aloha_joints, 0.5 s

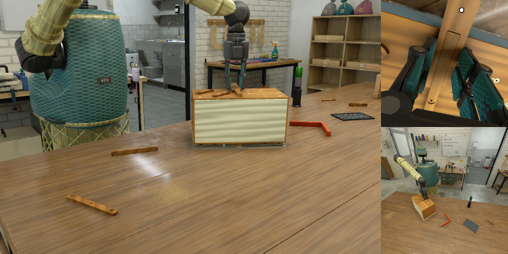R joints 129 -8 55 82 -40 -65 103, 688 272 194, 0 0 -100, 61 79 0, 32. Torso joints 506. Base. Camera 1514 -576 387, -75 59 -29, 62 79 -1
[2.259, -0.131, 0.961, 1.438, -0.704, -1.133, 1.790, 0.28, 0.506, 0.000, 0.000, 0.000]

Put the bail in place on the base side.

[2.304, -0.167, 0.955, 1.451, -0.731, -1.136, 1.832, 0.00, 0.505, 0.000, 0.000, 0.000]
